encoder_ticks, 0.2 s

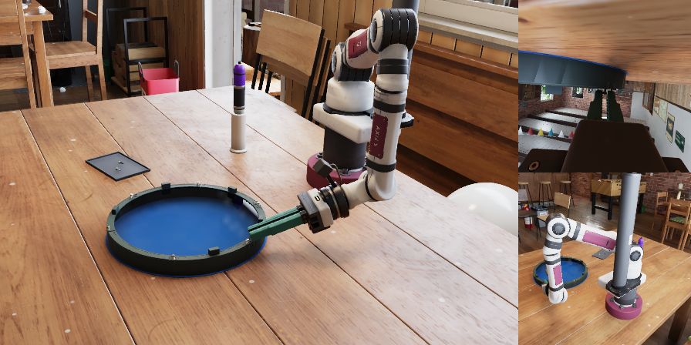R joints -65 61 122 -124 85 -21, 342 204 49, 91 -26 -33, 27 96 0, 6. Camera 787 1018 585, -44 -80 -41, -88 47 3
1304,2741,3437,639,3011,1804,6

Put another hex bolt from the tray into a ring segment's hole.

1304,2741,3437,639,3011,1804,21
